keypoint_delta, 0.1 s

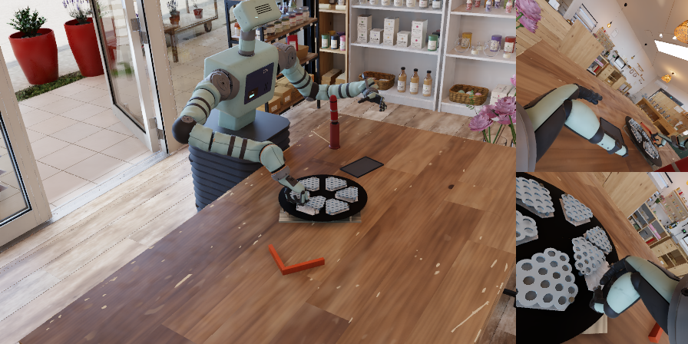R 65 969 1517, -3 100 3, 83 4 -55, 4, tips 15 27 91, 15 51 92, 6 37 62. L 416 852 2083, -60 3 -80, -80 -10 59, 81, tips 13 10 103, 18 -88 105, 4 -90 106. Base. Camera 1007, -3 48 88, 100 7 0

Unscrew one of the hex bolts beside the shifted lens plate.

R499500499508500510500500490t500500500i500500500m500500500 L500500500500500500501500500t500499500i500499500m500500500 B500500500
